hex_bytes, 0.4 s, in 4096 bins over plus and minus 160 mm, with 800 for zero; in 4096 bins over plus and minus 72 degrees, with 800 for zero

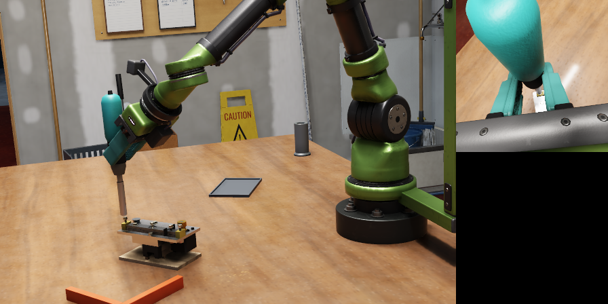R -210 261 1223, -62 65 43, 56 0 83, 30. Camera 455, -1 22 98, 100 7 0

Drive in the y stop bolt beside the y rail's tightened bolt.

7E880A802800800800FFC
